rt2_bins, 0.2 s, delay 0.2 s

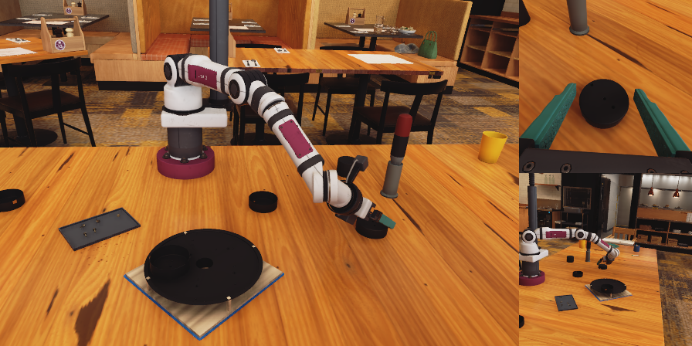R 365 440 41, -46 68 -58, 82 57 1, 80. Camera 1101 59 519, -89 13 -44, 13 99 4

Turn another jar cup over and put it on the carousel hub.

0 129 127 123 128 128 128 0
